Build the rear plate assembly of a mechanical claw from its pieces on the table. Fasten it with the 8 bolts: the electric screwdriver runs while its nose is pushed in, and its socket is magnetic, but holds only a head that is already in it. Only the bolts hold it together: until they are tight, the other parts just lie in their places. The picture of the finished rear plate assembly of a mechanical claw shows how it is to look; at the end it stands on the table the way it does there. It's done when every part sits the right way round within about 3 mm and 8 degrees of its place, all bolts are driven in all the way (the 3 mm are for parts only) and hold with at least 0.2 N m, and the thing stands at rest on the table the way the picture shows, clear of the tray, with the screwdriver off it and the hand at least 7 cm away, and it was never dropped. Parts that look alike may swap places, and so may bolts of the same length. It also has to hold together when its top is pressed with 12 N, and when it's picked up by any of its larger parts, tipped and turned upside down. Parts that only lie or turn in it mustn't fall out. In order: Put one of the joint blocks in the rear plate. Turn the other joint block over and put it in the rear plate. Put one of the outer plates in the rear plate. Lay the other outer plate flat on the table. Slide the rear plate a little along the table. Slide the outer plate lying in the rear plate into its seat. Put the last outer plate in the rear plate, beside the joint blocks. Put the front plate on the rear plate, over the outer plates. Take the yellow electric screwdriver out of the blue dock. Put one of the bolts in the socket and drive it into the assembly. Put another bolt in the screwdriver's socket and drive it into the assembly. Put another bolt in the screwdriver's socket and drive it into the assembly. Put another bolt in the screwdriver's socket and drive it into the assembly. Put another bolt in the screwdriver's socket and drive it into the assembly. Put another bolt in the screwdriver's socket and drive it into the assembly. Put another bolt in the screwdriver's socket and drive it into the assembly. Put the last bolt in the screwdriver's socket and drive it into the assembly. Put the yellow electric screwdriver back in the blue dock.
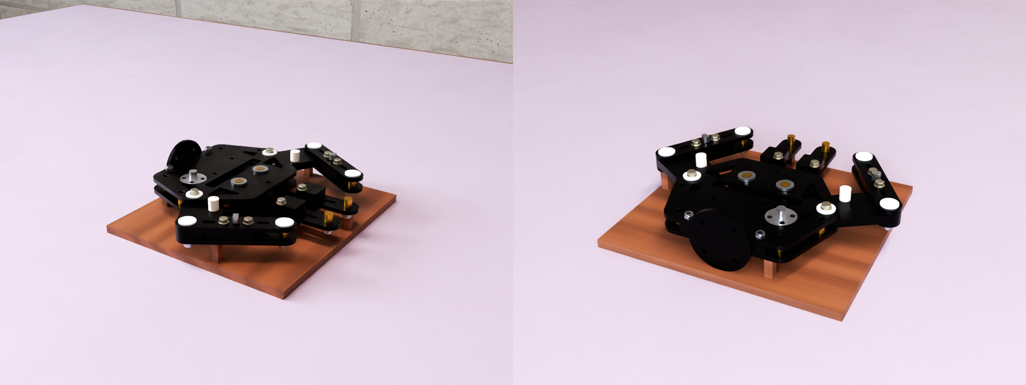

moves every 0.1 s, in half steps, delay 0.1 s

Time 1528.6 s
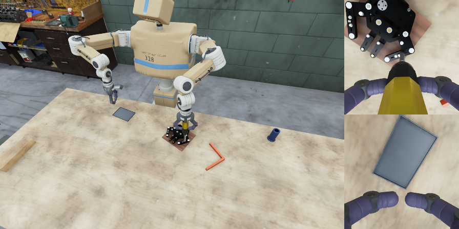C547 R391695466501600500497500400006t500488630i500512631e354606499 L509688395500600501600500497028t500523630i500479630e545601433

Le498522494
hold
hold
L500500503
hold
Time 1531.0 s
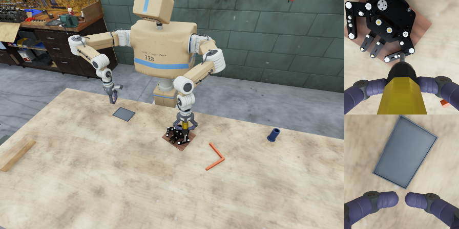C547 R391694466501600500497500400006t500488630i500512631e354606499 L509689394500600501600500497029t500524630i500478630e545603432

hold
L501502504t500498500i500504499
L501502504
L502502503
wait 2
Li500503499
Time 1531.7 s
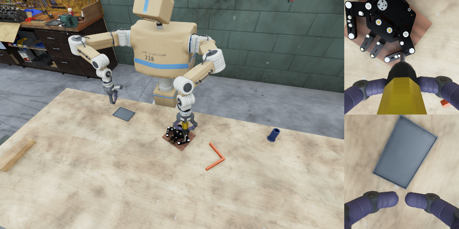C547 R391694466501600500497500400006t500488630i500512631e354606499 L509689395500600501600500497030t500524630i500478630e545604432

hold
hold
hold
Lt500498500e499536496
hold
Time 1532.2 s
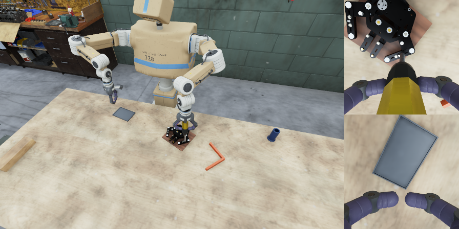C547 R391694466501600500497500400006t500488630i500512631e354606499 L509689394500600500600500497030t500524630i500477630e546606432

hold
Li500503500
L501502504t500495498i500508498
Lt500490495i500516493
L502502503t500484492i500524487
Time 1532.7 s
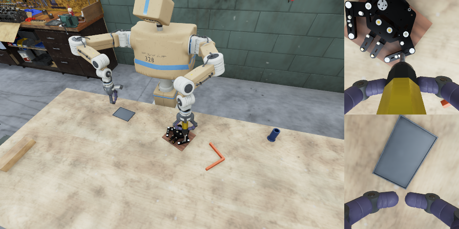C547 R391694466501600500497500400006t500488630i500512631e354606499 L509689395500600500600500497029t500524629i500478629e546608432

L502502503i500524487
L502502503
hold
hold
L502502503
